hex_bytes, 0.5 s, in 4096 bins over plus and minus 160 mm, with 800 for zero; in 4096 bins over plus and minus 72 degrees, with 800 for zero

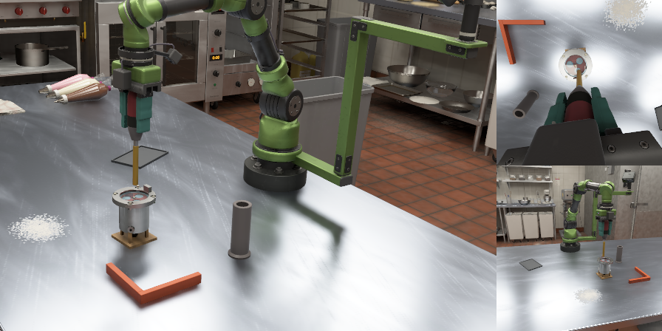R -203 403 1241, -1 100 -1, -77 0 64, 36. Camera 657, 2 36 93, 100 -6 0

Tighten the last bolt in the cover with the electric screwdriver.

7198AE8B2800800800BA2
